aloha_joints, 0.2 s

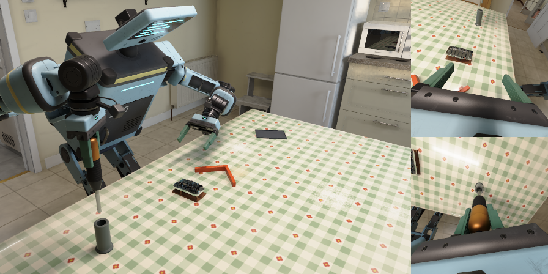R joints 145 69 -92 95 -79 109 -2, 478 -444 1042, 1 0 -100, 50 -86 0, 34. L joints 79 52 -61 127 -88 45 -29, 408 47 882, 5 -86 -50, -100 -5 -1, 110. Torso joints 352. Base. Camera 1109 -866 1429, -52 74 -41, 81 59 3
[1.387, 0.901, -1.062, 2.219, -1.536, 0.778, -0.500, 1.00, 2.531, 1.207, -1.603, 1.664, -1.384, 1.907, -0.039, 0.31, 0.352, 0.000, 0.000, 0.000]

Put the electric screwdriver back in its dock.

[1.387, 0.902, -1.062, 2.219, -1.535, 0.778, -0.501, 1.00, 2.531, 1.206, -1.602, 1.662, -1.381, 1.910, -0.039, 0.00, 0.352, 0.000, 0.000, 0.000]
